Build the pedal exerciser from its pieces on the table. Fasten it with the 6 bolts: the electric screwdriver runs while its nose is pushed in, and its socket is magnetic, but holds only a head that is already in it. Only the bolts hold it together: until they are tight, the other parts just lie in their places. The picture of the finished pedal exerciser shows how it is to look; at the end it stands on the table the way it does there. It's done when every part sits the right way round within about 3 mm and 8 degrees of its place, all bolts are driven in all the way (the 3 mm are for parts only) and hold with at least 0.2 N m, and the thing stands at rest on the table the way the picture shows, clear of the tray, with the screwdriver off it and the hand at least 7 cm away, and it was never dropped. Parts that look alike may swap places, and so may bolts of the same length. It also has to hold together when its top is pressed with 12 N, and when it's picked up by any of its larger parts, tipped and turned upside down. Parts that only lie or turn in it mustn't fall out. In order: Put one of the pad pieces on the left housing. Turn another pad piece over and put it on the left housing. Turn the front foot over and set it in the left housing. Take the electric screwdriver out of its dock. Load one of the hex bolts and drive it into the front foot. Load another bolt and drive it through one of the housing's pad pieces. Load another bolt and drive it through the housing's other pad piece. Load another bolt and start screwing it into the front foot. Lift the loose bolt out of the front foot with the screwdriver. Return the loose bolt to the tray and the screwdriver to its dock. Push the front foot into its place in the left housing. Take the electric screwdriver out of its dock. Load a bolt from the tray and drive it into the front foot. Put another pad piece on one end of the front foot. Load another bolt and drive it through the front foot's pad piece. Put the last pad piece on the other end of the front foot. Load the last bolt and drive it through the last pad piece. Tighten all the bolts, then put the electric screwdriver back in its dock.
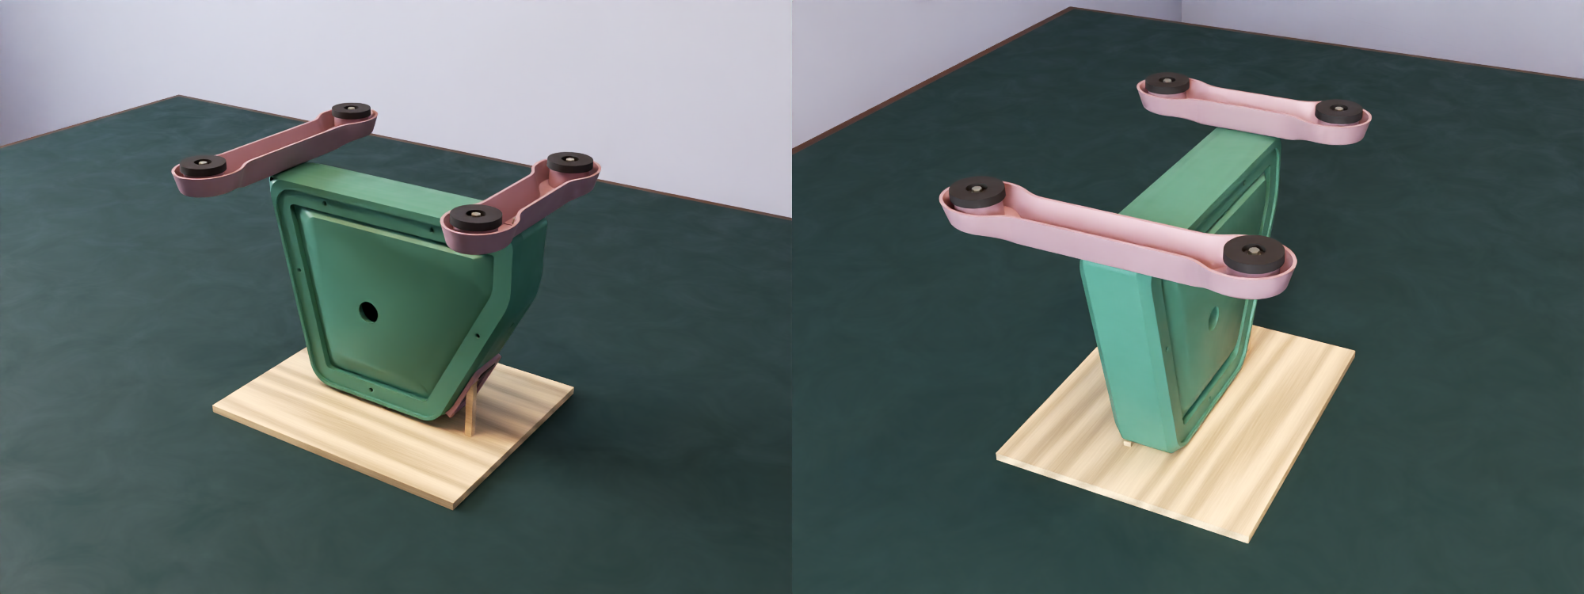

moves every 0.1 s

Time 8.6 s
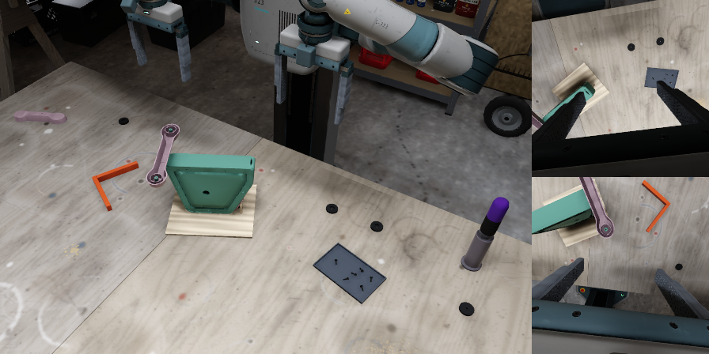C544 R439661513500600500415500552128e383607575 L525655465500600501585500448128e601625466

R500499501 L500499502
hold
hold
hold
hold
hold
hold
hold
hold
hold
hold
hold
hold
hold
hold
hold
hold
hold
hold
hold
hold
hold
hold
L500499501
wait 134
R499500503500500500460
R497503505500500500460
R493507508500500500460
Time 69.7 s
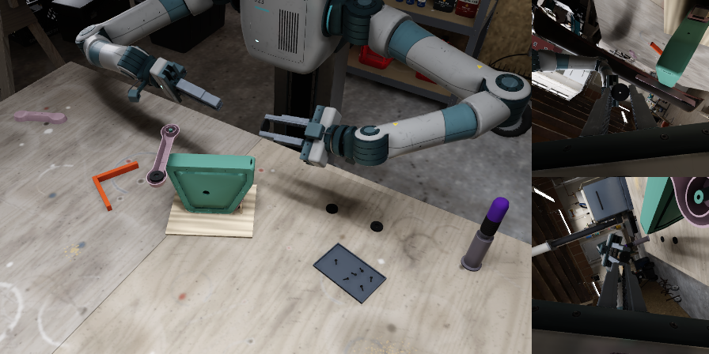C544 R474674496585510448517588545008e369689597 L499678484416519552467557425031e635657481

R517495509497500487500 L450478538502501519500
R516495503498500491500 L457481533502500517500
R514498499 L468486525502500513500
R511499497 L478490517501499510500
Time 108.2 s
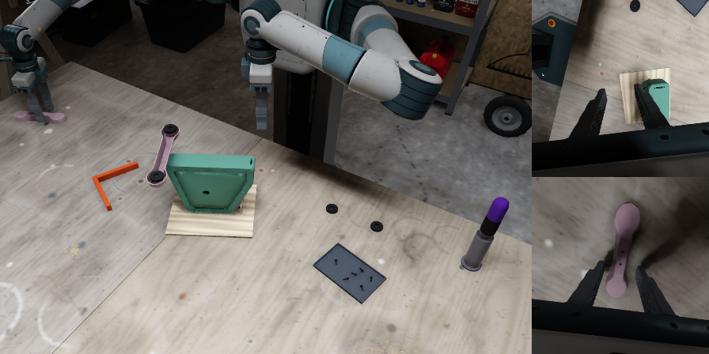C544 R323738569500600500509500600056e360655645 L500683492500600500497500400050e575636458

R501506501
R501506501
R501507501
R501507500
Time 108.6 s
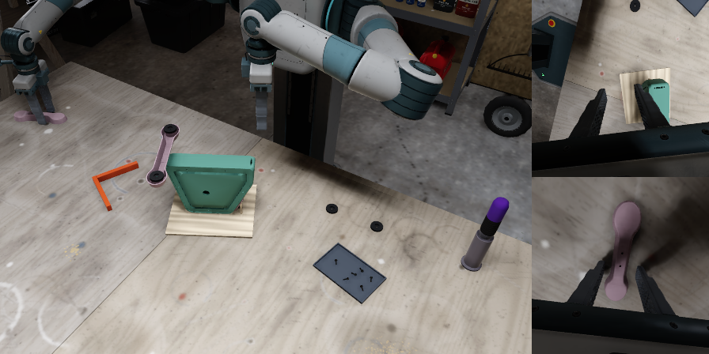C544 R323740570500600500509500600056e360656645 L500683492500600500497500400050e575636458

R501507500
R502507501
R502506501
R501499501
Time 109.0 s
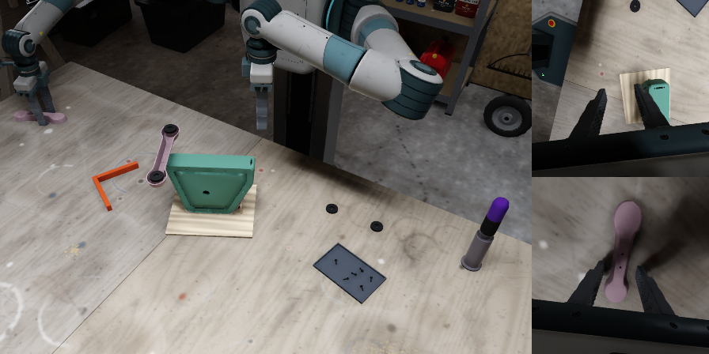C544 R323742570499600500509500600056e360656645 L500682492500600500497500400050e575636458

hold
hold
hold
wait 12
R501498500500500500460
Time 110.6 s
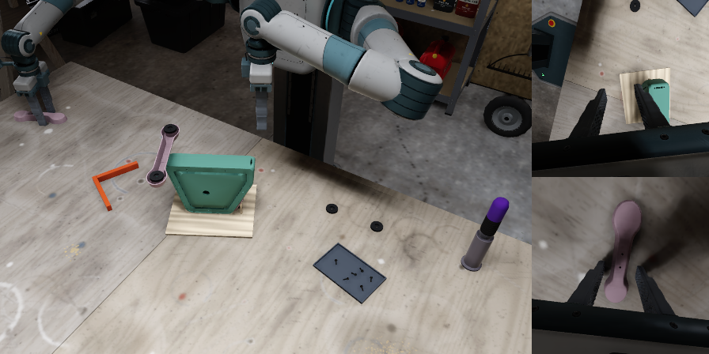C544 R323742570500600500509500600056e360656645 L500683492500600500497500400050e575636458

R501498500500500500460
R502499500500500500460
R502499500500500500490
R502499500500500500490
R502499500500500500490
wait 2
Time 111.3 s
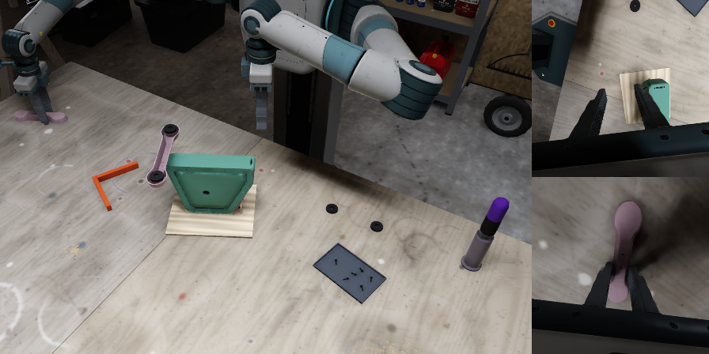C544 R323742570500600500509500600029e360656645 L500683492500600500497500400050e575636458

hold
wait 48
R501498501 L501499500500500500505
R501497501 L501499501501499501500
R501494501 L500499501501497502500
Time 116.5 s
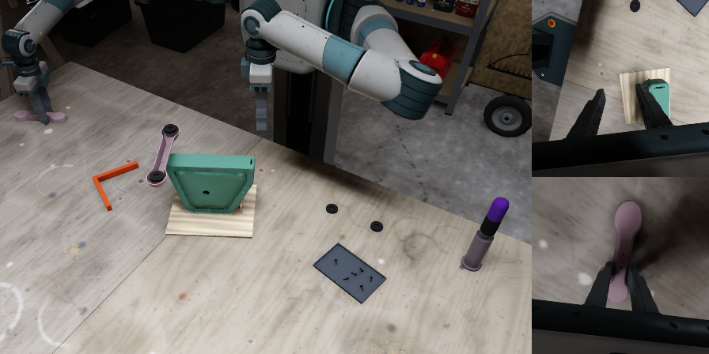C544 R323742570500600500509500600029e360656645 L500682492500600500497501400055e575636458

R501490501 L498499501503494505500
R501485500 L497498502505492507500
R503481500 L494497502507488510500
R506477498500499499500 L492496503509486512500
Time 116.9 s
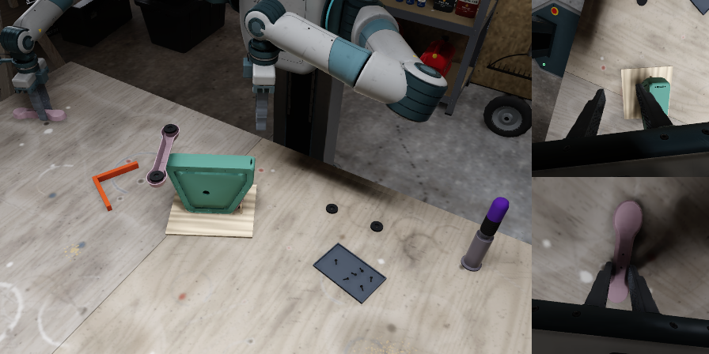C544 R323738570500600500509500600029e360655646 L498682492494600505505505400055e578637458

R513473494498498497500 L490495503511483513500
R522469490497497494500 L490495504512483514500
R534467486494496491500 L490494504513482514500
R544466483493495489500 L491493505514482514500
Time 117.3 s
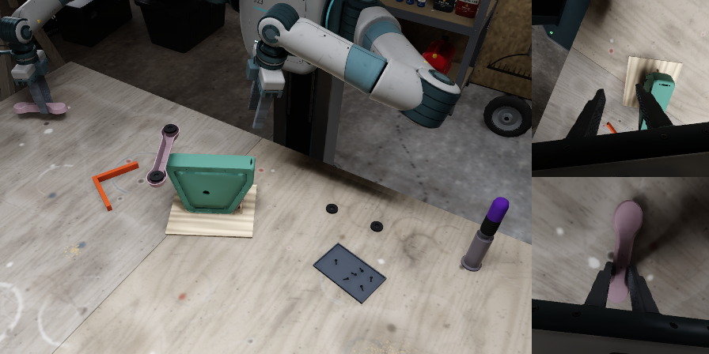C544 R329730567505600497507502600029e360653647 L495681493478597514522519404055e587642459

R553464479491494486500 L491493505515482513500
R559461477489493485500 L491493504516483512500e528516505
R564461475488493483500 L490494503517484512500
R567461475487492483500 L490494503518484512500
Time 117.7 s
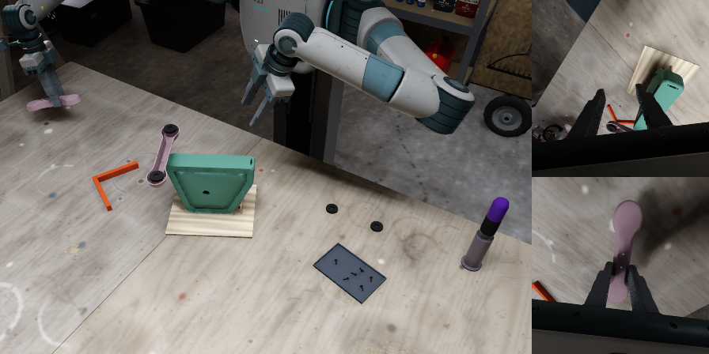C544 R346719560519597488501512599029e361651649 L491679494462590524535537414055e595647460

R568462475487493483500 L490494504518484511500
R568461475487493483500 L490494504519484511500
R567459474486493483500 L489493504519485510500
R567457474486493483500 L490493504520486510500
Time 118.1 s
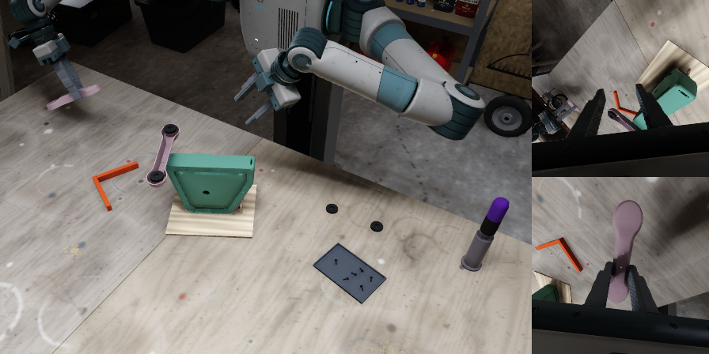C544 R366707552537590477497526596029e361651651 L488677495448579533543558431055e603653463

R567457474485493483500 L490492504520487510500
R567457473485493484500 L491492503521487509500
R566458472485494484500e499499494 L491492502522487509500
R566460471484494484500 L491491502522488508500
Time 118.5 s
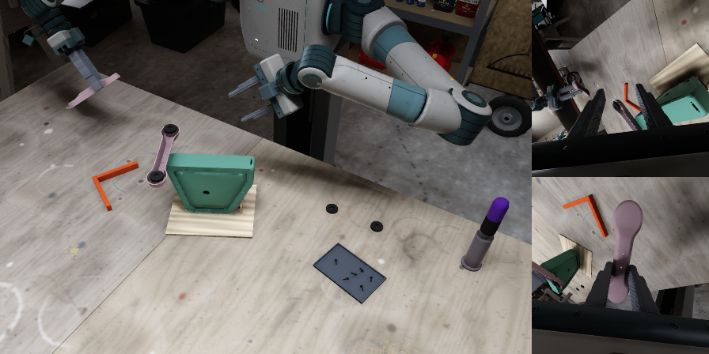C544 R387694544553578467495541591029e361651650 L485675496435565540545575452055e609658465

R565459471484495484500 L491490503523489508500
R565459473484495485500 L491491503523490508500
R564459474484495485500e498502488 L492491503523491508500
R564460475483495485500 L492491503524491508500e511520506
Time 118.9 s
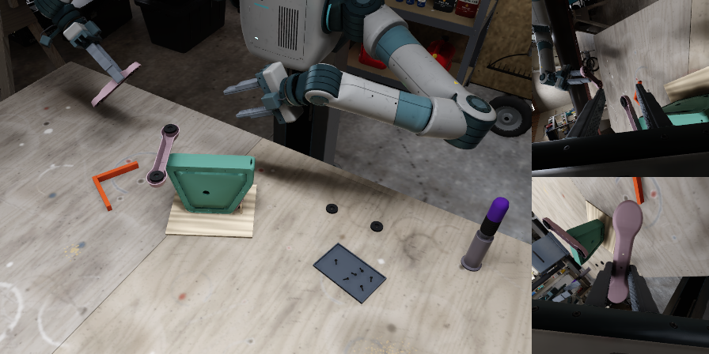C544 R404683537565564460498554584029e360651648 L482673497427550546543586474055e614663468

R566463473483496485500e497505482 L492491503524492507500
R568468472483496485500 L493492503525493507500e506526505
R568469471483497485500e496508474 L492490502525494507500
R568473472482497485500 L492491502525495507500
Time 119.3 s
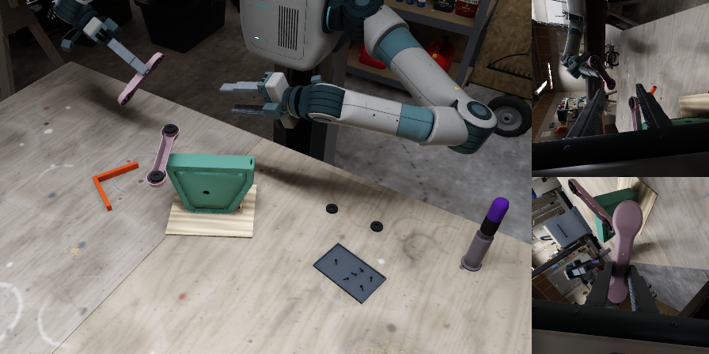C544 R424672528576546454503568573029e359654641 L479670497419532550537593501055e616670471

R568475473482498485500 L492490502525496507500
R569480474482498486500e498521461 L492490503524497506500
R568483474482499486500 L490492504521498505500
R566486474483499487500 L488492506518498505500
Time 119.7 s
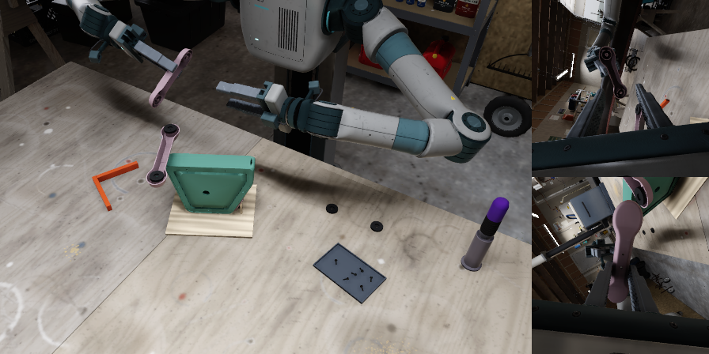C544 R448665519583522450514581558029e359659630 L476667498415510552530591530055e616678472

R559488477485500488500 L487494508514499504500
R550489481487500490500 L487496509510499503500
R537492487490500492500 L488498508
R525494491493500494500 L491499507503500501500
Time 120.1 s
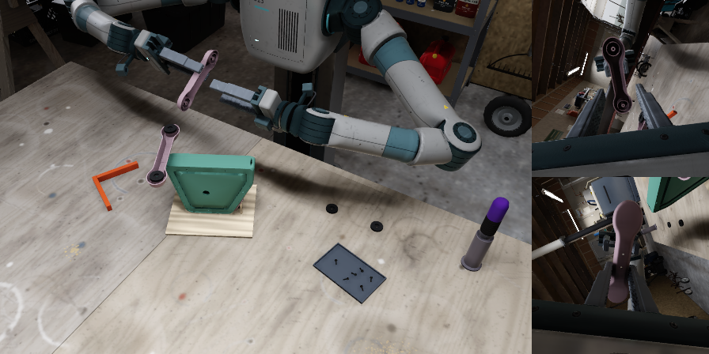C544 R464662513585506448522586547029e360668617 L472666500415501552527587542055e612684472

R514496496 L494499504
L497499503
hold
R502499501
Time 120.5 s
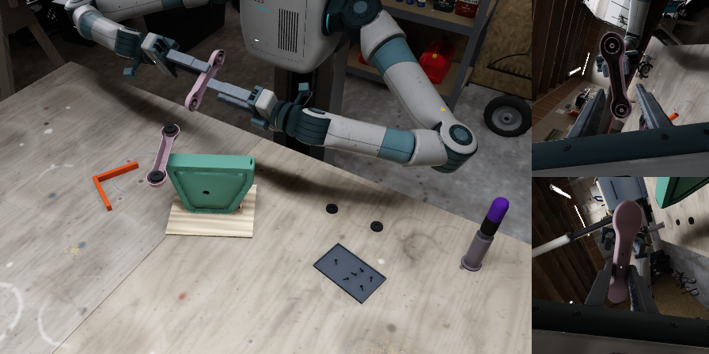C544 R468661511585500448526587543029e361672614 L470666501415500552526586543055e611684472

hold
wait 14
L497498503
L494498506499500500500
L488496510e487496492
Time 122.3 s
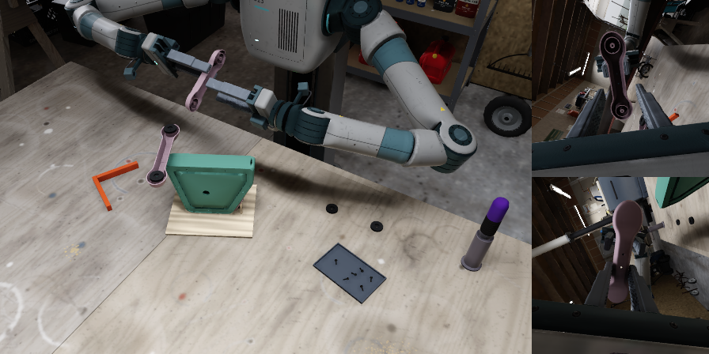C544 R469661511585500448526587543029e361672614 L469666501415500552526586543055e610684471

R500499501e499498499 L484496513
L482496513499500501500
L483497512
L487498509
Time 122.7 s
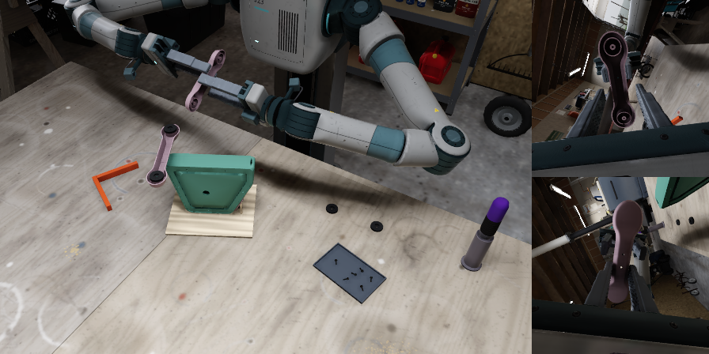C544 R469661511585500448526587543029e361671613 L464665505415500552526587542055e605683469

L491499506
hold
hold
L500499502
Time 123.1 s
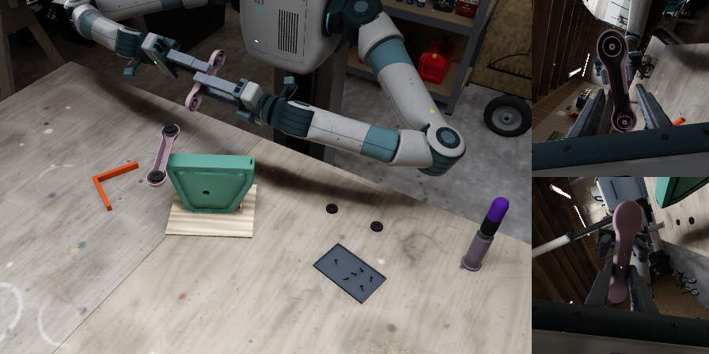C544 R469661511585500448526587543029e361671614 L462665506415500552525587542055e602683468

hold
L501499502500500500460
L501499501500500500460
L501499501500500500460
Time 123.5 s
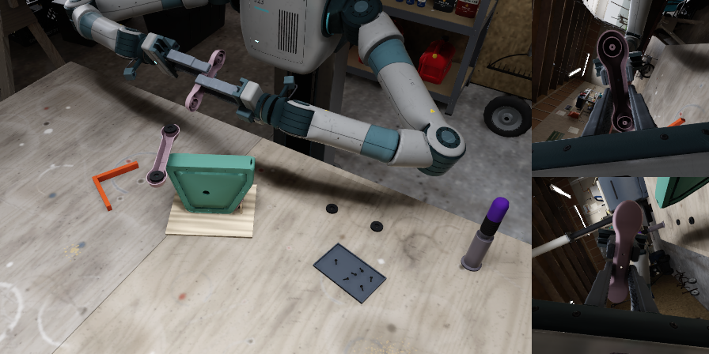C544 R469661511585500448526587543029e361671614 L462665506415500552525587542028e602683468

hold
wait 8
R500499501500500500526
hold
hold
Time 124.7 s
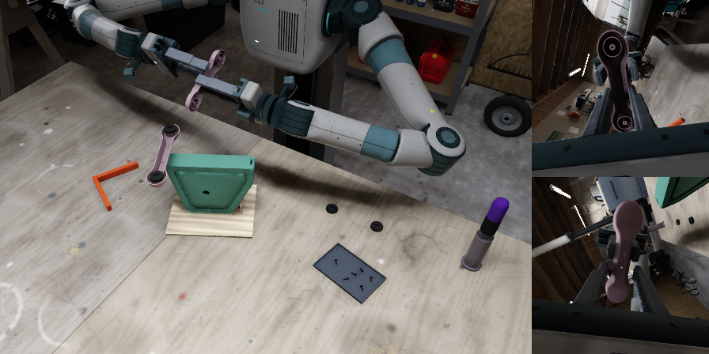C544 R468661511585500448526587543055e361671614 L462665506415500552525587542028e602683468

L500499500
hold
hold
hold
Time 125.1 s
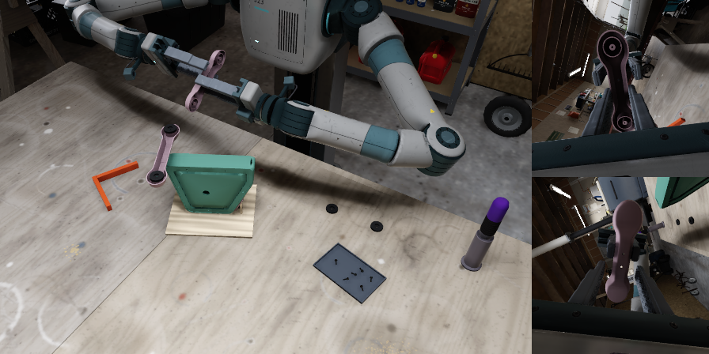C544 R468661511585500448526586543055e361671614 L462665506415500552525587542028e602683468

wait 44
R500499502 L502499501
R498499503 L504499500
R494499505 L508499497499500499500
R491499507 L510500495498500497500
R486500509 L513503490496500493500
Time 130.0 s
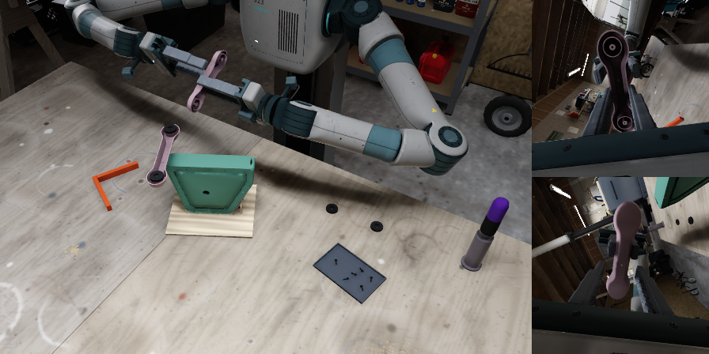C544 R467660512585500448526587543055e361671616 L463665505415501552526587541028e604682468

R483501511500500501500 L514506486493500488500
R481502511502500504500 L515511481488500481500e510449492
R480502509505500509500 L515515477484500475500
R481504505509500516500e494457506 L515518472480500469500
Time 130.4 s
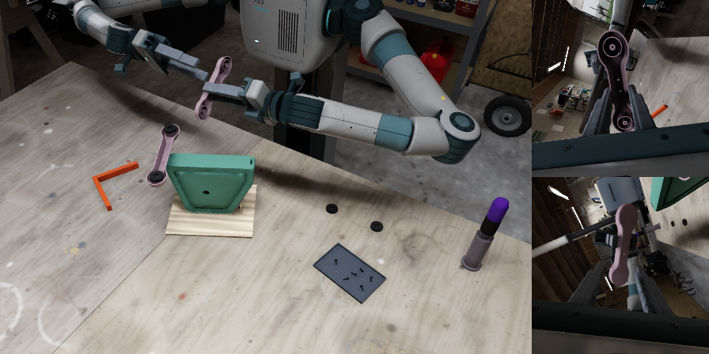C544 R462661514585503448524587544055e360670622 L467667501416516552537586535028e607670466

R482506500514500523500e494445495 L515521468478500465500e483431487
R482509495518500530500e497439480 L515521466477500463500
R480510491522500535500 L516520465476499463500
R479511489524501539500 L518519464476499462500
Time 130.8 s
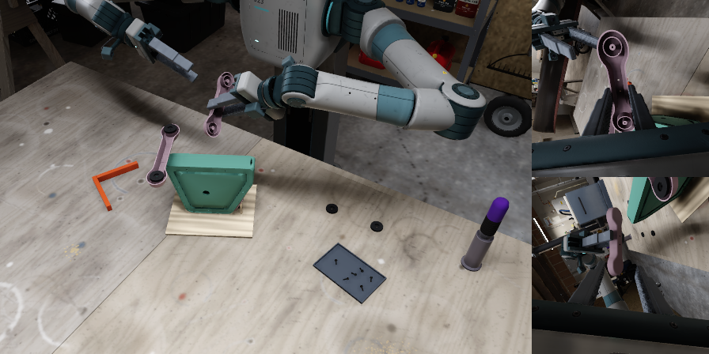C544 R457663514582530451503583556055e358652618 L471674492429555545567573516028e602649462

R477511488525501542500 L521518464475499462500
R476509488526501544500 L522516463475500462500
R474507488526501544500e533421431 L522514463476500462500
R475504489526501544500 L520513465477500464500e442456500
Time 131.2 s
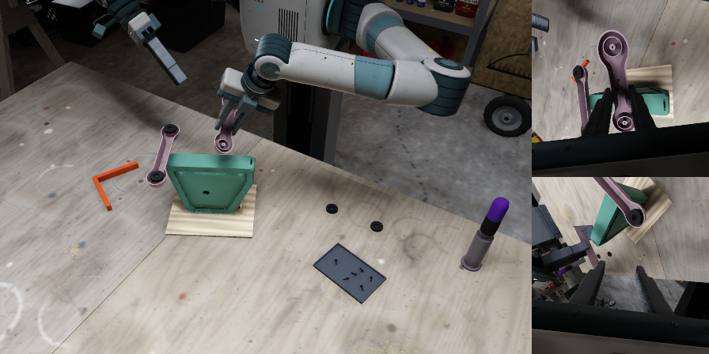C544 R448667510555577468468555577055e364629600 L478680479463590524592538500028e587633460

R476502490525501543500 L518514468479500467500
R479500492523501539500 L514513474483500473500
R482500494520500534500 L511513481487500480500
R486500496515500526500 L507511489491500487500
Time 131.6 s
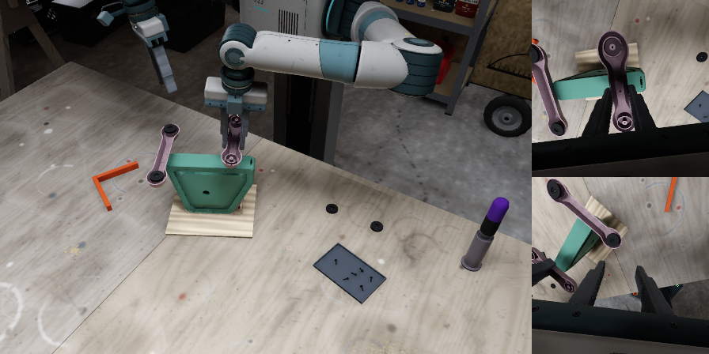C544 R441668506516598490454516587055e378609580 L483685469494600505600507496028e572623461

R490499498510500518500 L504510495
R495499500506500511500
hold
L500501502500500499500
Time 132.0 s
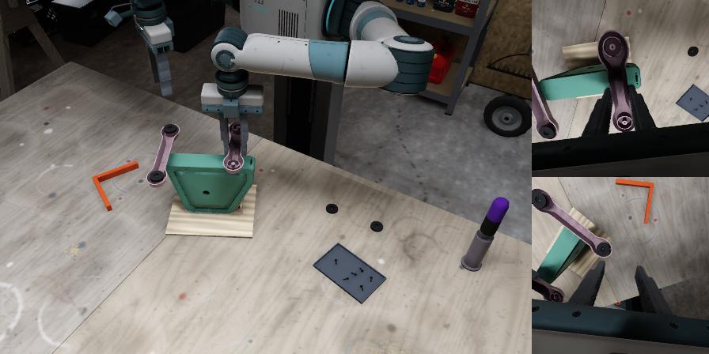C544 R438668506500600499452500588055e386603573 L484687468500600500600500496028e569623461

R500500501 L500500501
hold
hold
hold
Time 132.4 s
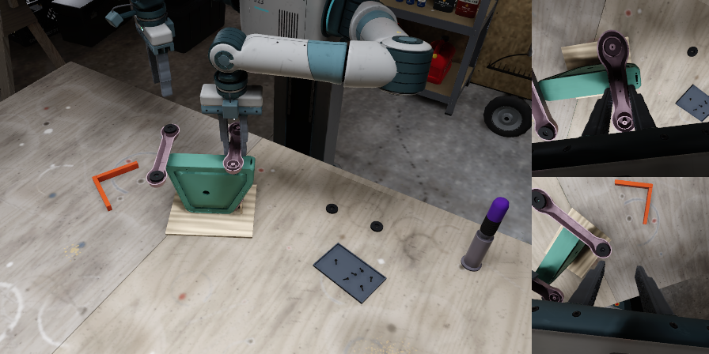C544 R438668506499600500452500588055e386603573 L484688468500600501600500496028e569623461

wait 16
L501499501
L503501501
L507503501
L514506501
L520509501500501500500
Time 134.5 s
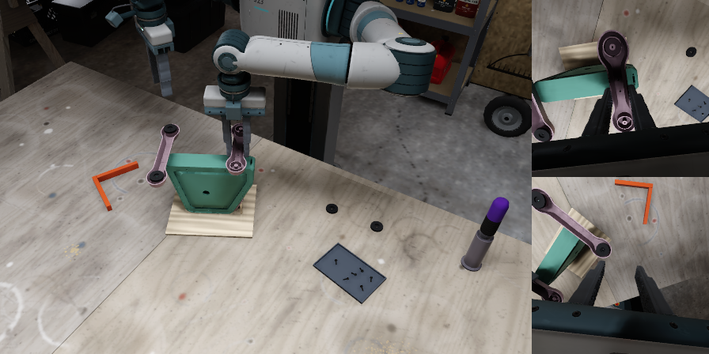C544 R438668506499600500452500588055e386603573 L486689468500600500600500496028e570623461

L522512501
L521513501
L515511500e513506500
L509508500
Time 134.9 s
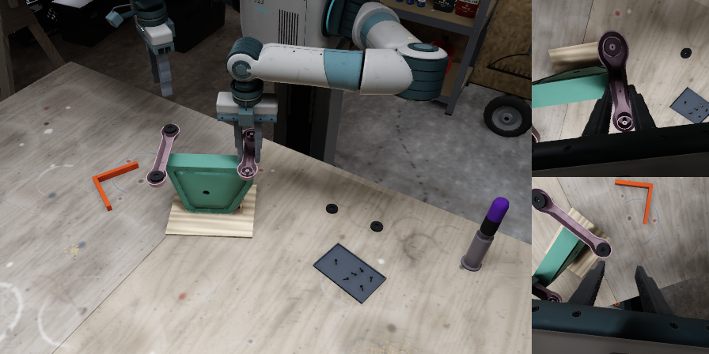C544 R438668505499600500452500588055e386603573 L493693468500600501600500495028e577626460

L504505500
L501502501
hold
hold
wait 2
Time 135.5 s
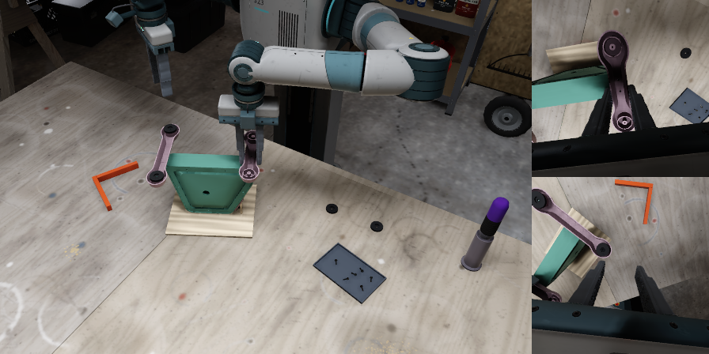C544 R438668505499600500452500588055e386603573 L493694467500600501600500495028e578626460

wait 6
L500500501
L500501500
L500502500
L500503499
L500504499
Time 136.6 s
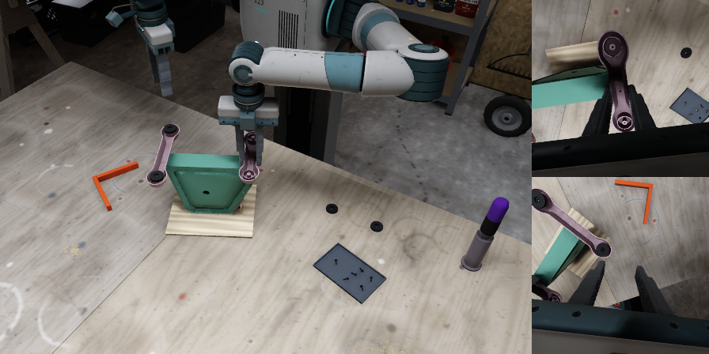C544 R438668505499600500452500588055e386603573 L493695467501600501600500495028e577627460

L500505499
L500499501
hold
hold
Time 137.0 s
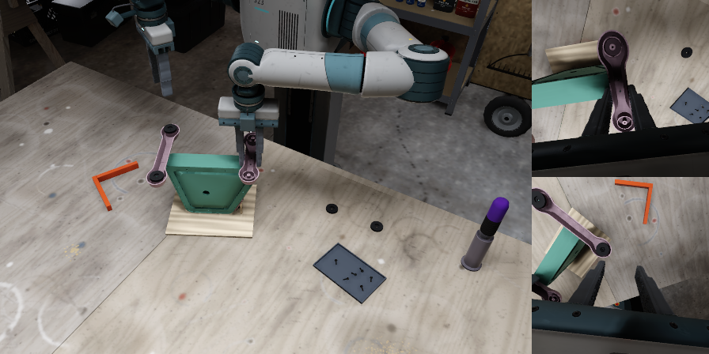C544 R438668506499600500452500588055e386604573 L493695467500600501600500495028e577627460

hold
hold
hold
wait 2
L501499501500500500516
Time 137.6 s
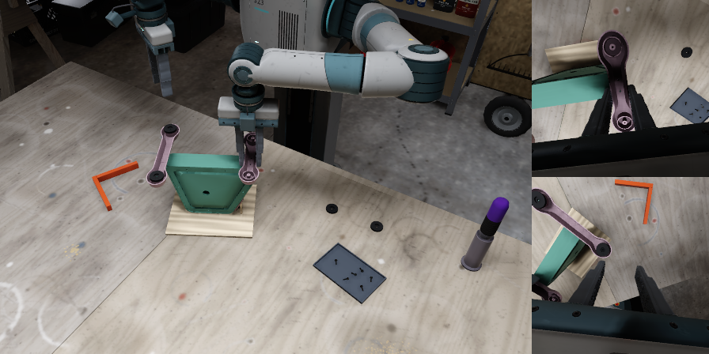C544 R438668505499600500452500588055e386603573 L493695467500600501600500495028e577627460

hold
hold
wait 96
L500497501
L499496501
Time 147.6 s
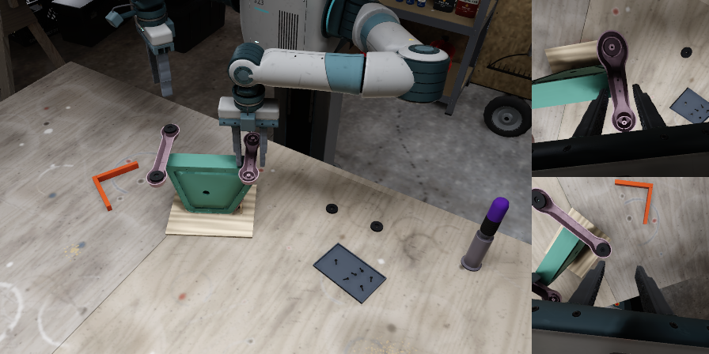C544 R438668505499600500452500588055e386603573 L493695467500600501600500495044e578627460

L499492501
L499488501
L500483501
L500478501
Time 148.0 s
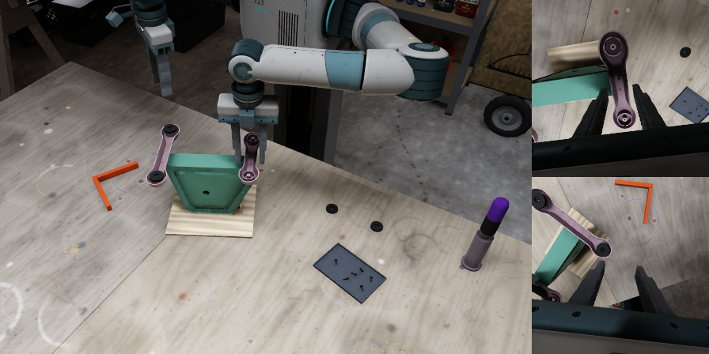C544 R438668505499600500452500588055e386603573 L493692467500600501600500495044e577626460

L500477501
L500477501
L500482501
L501486501
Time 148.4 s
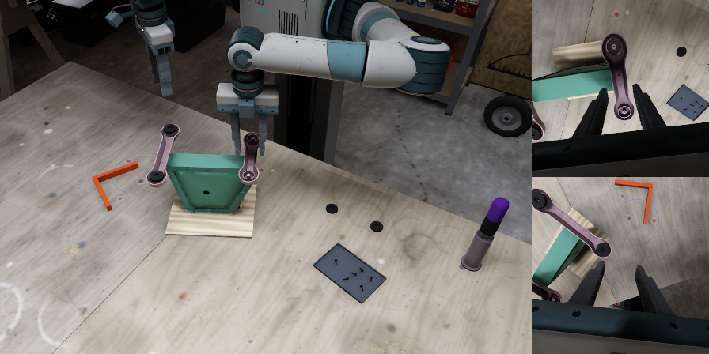C544 R438668506499600500452500588055e386603573 L493686467500600501600500495044e577623461

L501491501
hold
hold
hold
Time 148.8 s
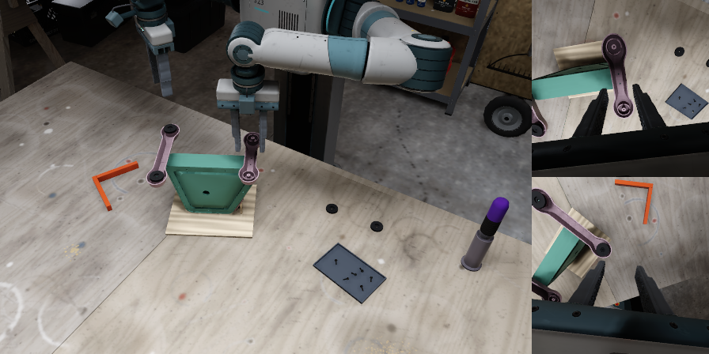C544 R438668506499600500452500588055e386603573 L493684467500600501600500495044e577622462

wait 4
B500503500
B500509500
B500518500
B500526499
